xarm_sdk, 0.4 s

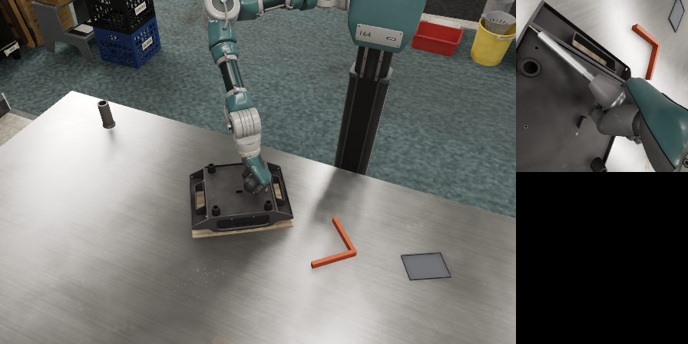R 584 -205 93, 39 -36 -85, -16 88 -45, 0, tips 36 64 102, 19 34 73, 6 33 72, -9 28 69, -21 28 68. Base. Camera 1330 145 1010, -65 -27 -71, -39 92 1
arm.set_servo_cartesian([583.6, -205.0, 93.4, -152.1, 16.9, -161.1])
arm.set_gripper_position(0)
arm.move_thumb(36.4, 63.7, 102.5)
arm.move_index(19.3, 34.2, 73.1)
arm.move_middle(5.5, 32.8, 72.5)
arm.move_ring(-8.8, 28.3, 69.3)
arm.move_little(-21.2, 27.6, 68.1)
base.move(0.0, 0.0, 0.0)

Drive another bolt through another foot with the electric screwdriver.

arm.set_servo_cartesian([578.8, -221.4, 103.2, -135.4, 15.3, -165.3])
arm.move_thumb(34.5, 65.8, 101.5)
arm.move_index(20.5, 43.1, 55.0)
arm.move_middle(6.3, 42.8, 56.5)
arm.move_ring(-9.9, 40.1, 50.7)
arm.move_little(-22.5, 40.9, 47.6)
base.move(-0.1, 0.0, 0.0)
